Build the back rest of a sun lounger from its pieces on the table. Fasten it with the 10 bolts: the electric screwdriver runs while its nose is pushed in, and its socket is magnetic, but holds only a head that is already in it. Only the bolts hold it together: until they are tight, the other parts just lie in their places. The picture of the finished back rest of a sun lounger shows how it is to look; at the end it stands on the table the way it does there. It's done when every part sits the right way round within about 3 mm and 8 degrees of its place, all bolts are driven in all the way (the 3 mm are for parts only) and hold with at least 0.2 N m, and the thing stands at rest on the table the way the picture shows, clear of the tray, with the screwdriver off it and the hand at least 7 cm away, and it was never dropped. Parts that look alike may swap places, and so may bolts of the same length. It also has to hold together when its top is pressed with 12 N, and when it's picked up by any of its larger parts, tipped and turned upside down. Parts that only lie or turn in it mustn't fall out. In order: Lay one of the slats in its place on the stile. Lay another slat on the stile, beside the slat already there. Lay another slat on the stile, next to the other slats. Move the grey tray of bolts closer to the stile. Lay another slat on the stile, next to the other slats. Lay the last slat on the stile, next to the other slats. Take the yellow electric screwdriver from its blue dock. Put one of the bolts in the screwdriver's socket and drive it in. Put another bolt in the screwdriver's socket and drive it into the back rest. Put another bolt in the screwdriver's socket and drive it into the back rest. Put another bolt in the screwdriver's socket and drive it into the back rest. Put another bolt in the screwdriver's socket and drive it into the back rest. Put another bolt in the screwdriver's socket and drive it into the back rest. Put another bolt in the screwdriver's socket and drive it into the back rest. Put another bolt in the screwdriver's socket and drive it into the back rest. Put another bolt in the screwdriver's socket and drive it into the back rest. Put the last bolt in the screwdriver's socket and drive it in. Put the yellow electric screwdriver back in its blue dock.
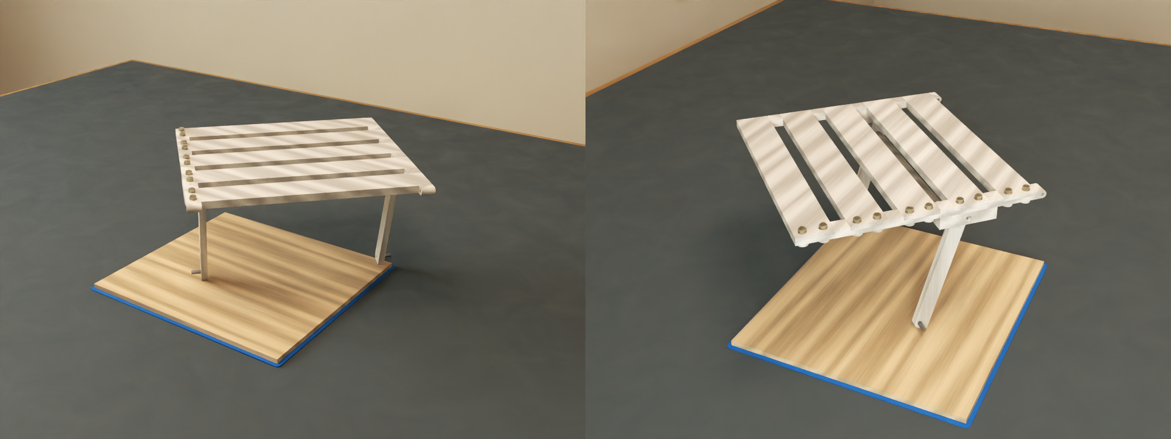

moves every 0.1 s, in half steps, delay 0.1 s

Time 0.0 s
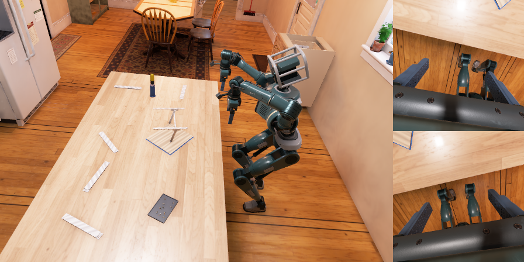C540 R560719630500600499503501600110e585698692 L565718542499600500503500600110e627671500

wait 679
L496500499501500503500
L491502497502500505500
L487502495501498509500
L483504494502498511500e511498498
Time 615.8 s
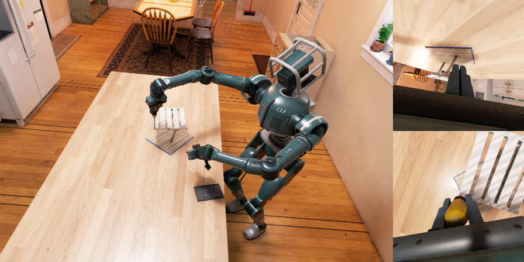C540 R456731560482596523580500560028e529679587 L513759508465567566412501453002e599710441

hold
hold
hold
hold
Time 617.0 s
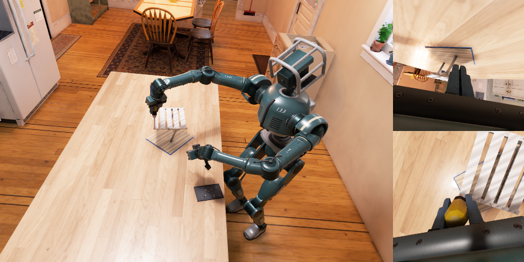C540 R456731560482596523580500560028e529679587 L513759508465567566412501453002e599710441

hold
hold
R500500500500496500500
R500500500500484500500e502490511
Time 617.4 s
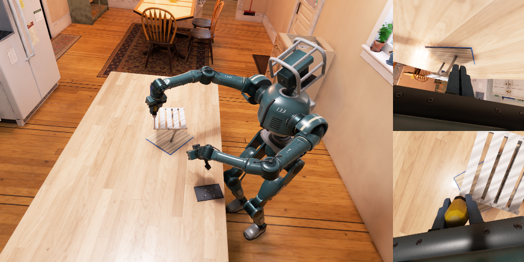C540 R456731559482596523580500560028e529679587 L513759508465567566412501453002e599710441

R500500500500472500500
R499500497500466500500
R499500497501466498500
R499500497501466498500
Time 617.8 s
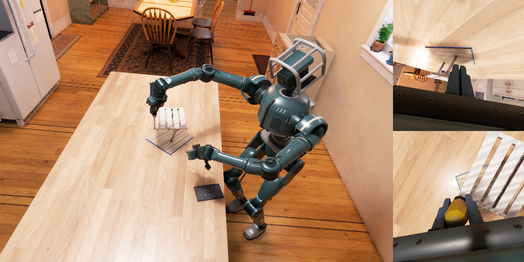C540 R456731559477595519565500576028e529678592 L513759508465567566412501453002e599710441

R500500500500466500500
R500500500500466500500
R499500497500466500500
R499500497500466500500
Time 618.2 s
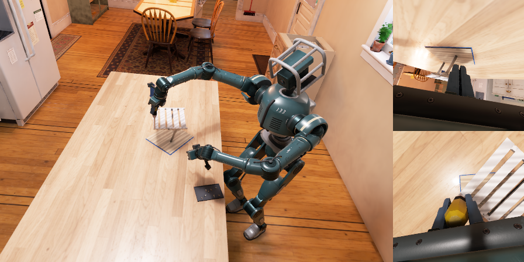C540 R456731559473595513546501589028e530677597 L513759508465567566412501453002e599710441

R499500497500466500500
R499500497500468500500
R498500499500468500500
R498500499500466500500
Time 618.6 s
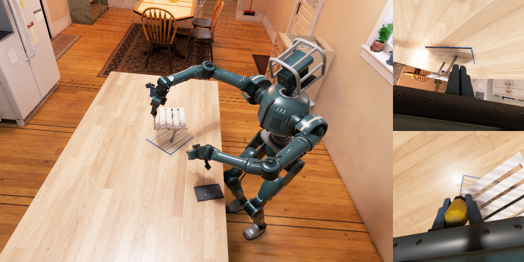C540 R455731559471595506519500598028e530678602 L513759508465567566412501453002e599711441

R501500498500466500500
R501500498500466500500
R501500498500468500500
R501500498500468500500
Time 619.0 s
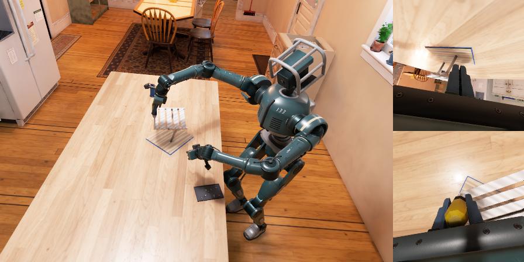C540 R455731558470595499496500600028e531679605 L513759508465567566412501453002e599710441

R501500498500466500500
R501500498500466500500
R501500498500470500500
R500500500500482500500
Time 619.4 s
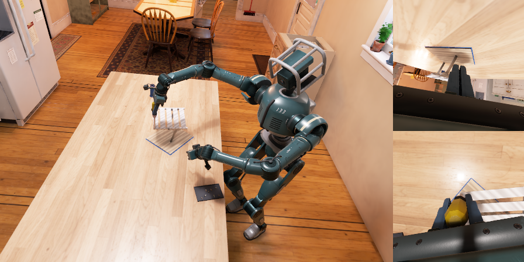C540 R455731558472595490469500595028e531680608 L513759508465567566412501453002e599710441

hold
hold
hold
hold
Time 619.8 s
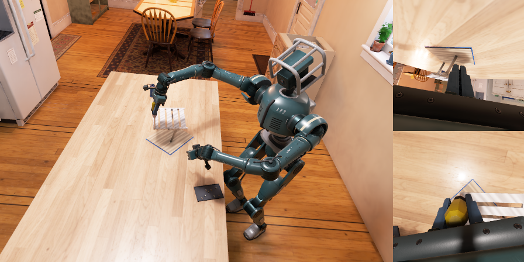C540 R455731558472595489464500593028e531681608 L513759508465567566412501453002e599710441

hold
hold
hold
hold
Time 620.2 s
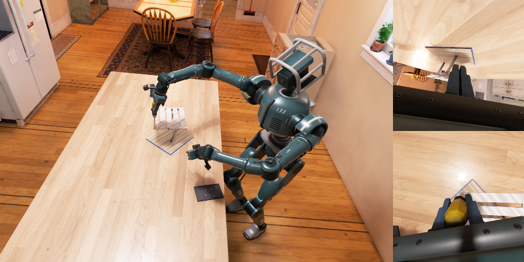C540 R455731558472595489464500593028e531681608 L513759508465567566412501453002e599710441

hold
hold
hold
hold
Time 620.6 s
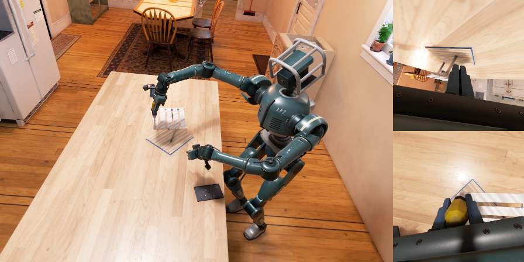C540 R455731558472595489464500593028e531681608 L513759508465567566412501453002e599710441

hold
hold
hold
hold
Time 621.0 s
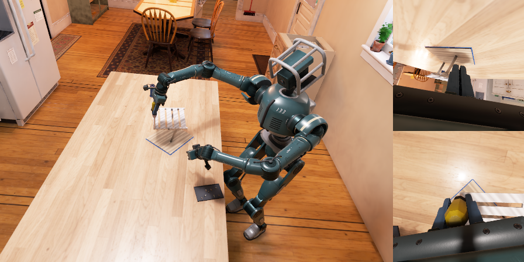C540 R455731558472595489464500593028e531681608 L513759508465567566412501453002e599710441

hold
hold
hold
hold
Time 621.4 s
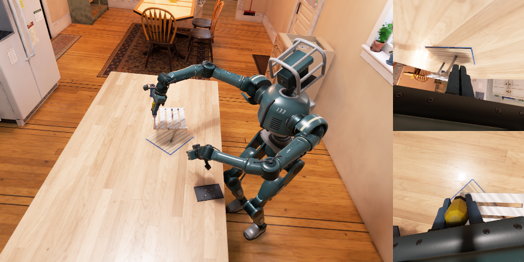C540 R455731558472595489464500593028e531681608 L513759508465567566412501453002e599710441

hold
hold
hold
hold
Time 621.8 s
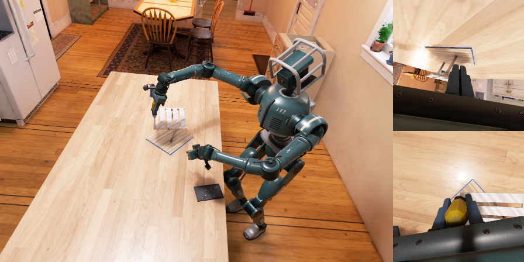C540 R455731558472595489464500593028e531681608 L513759508465567566412501453002e599710441

hold
hold
hold
hold
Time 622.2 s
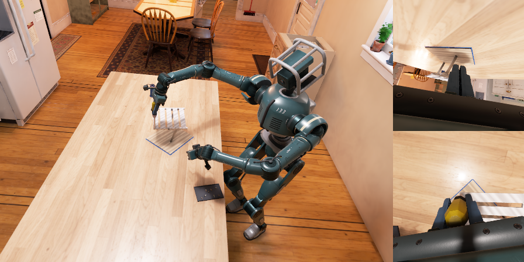C540 R455731558472595489464500593028e531681608 L513759508465567566412501453002e599710441

hold
hold
hold
hold
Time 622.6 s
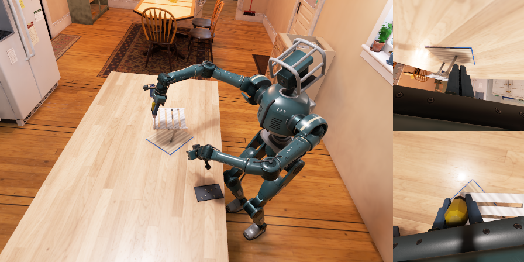C540 R455731558472595489464500593028e531681608 L513759508465567566412501453002e599710441

hold
hold
hold
hold
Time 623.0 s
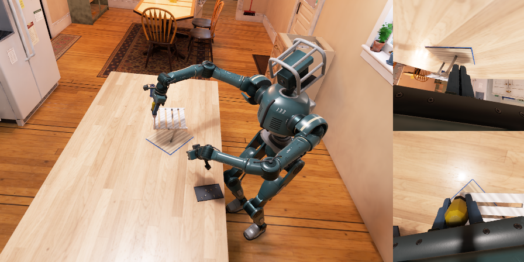C540 R455731558472595489464500593028e531681608 L513759508465567566412501453002e599710441

hold
hold
hold
hold
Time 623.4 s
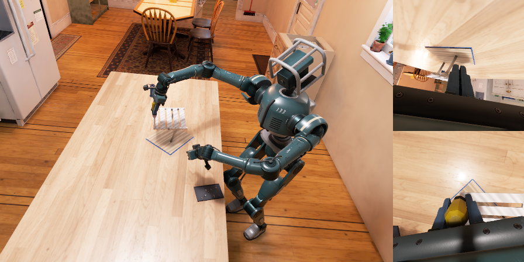C540 R455731558472595489464500593028e531681608 L513759508465567566412501453002e599710441

hold
hold
hold
hold
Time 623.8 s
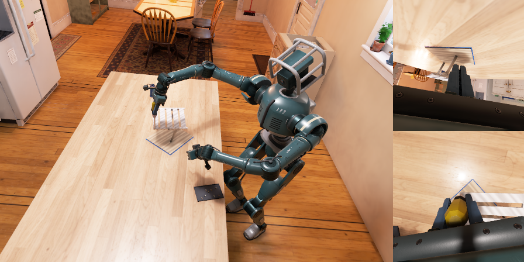C540 R455731558472595489464500593028e531681608 L513759508465567566412501453002e599710441

hold
hold
hold
hold
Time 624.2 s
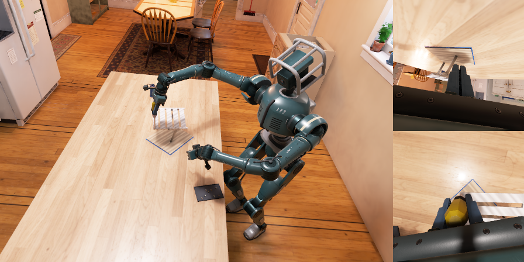C540 R455731558472595489464500593028e531681608 L513759508465567566412501453002e599710441

hold
hold
hold
hold
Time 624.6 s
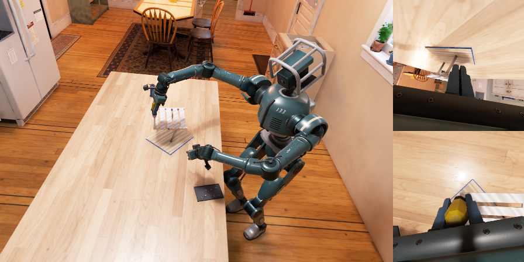C540 R455731558472595489464500593028e531681608 L513759508465567566412501453002e599710441

hold
hold
hold
hold
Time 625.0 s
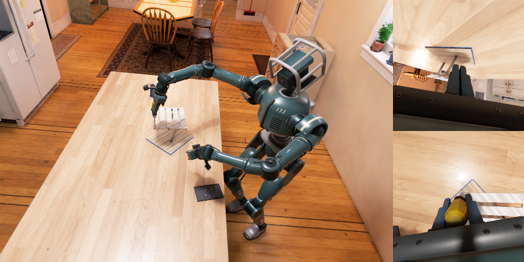C540 R455731558472595489464500593028e531681608 L513759508465567566412501453002e599710441

hold
hold
hold
hold
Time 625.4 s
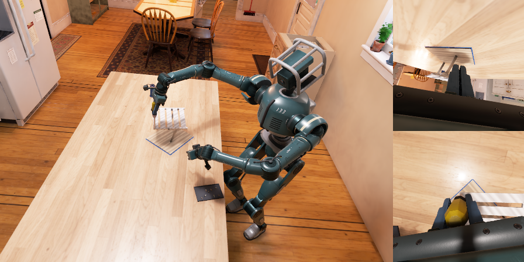C540 R455731558472595489464500593028e531681608 L513759508465567566412501453002e599710441

hold
hold
hold
hold
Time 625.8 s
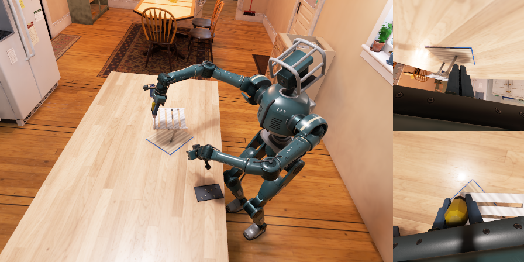C540 R455731558472595489464500593028e531681608 L513759508465567566412501453002e599710441

hold
hold
hold
hold
